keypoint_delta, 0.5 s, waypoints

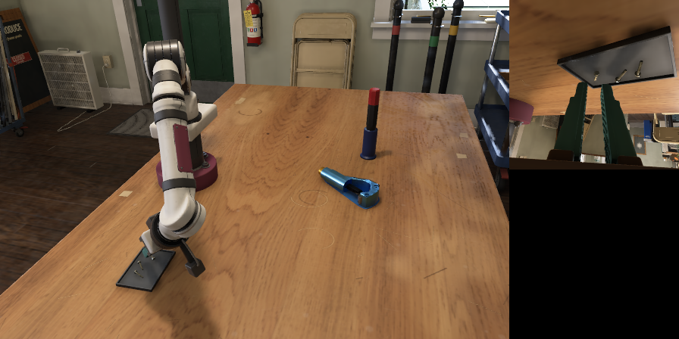R -239 547 650, -44 72 53, -75 2 -66, 15. Camera 581, -2 49 87, 100 5 0

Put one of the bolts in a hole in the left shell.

R498504500500499502498497504
